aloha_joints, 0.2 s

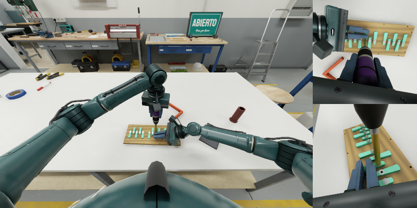R joints 49 39 -83 94 107 -24 120, 436 1 33, 15 85 -51, 99 -17 0, 7. L joints 67 9 -64 88 65 -110 58, 462 3 176, 2 0 -100, 18 98 1, 32. Torso joints 384. Base. Head 0 42. Camera 112 0 559, 74 0 -67, 0 -100 0
[1.177, 0.165, -1.111, 1.532, 1.127, -1.916, 1.014, 0.29, 0.847, 0.679, -1.444, 1.641, 1.860, -0.426, 2.103, 0.07, 0.384, 0.000, 0.000, 0.000, 0.003, 0.733]

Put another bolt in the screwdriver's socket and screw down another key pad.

[1.068, 0.111, -0.978, 1.531, 0.979, -2.008, 0.946, 0.00, 0.847, 0.677, -1.446, 1.637, 1.860, -0.429, 2.103, 0.08, 0.384, 0.000, 0.000, 0.000, 0.003, 0.733]
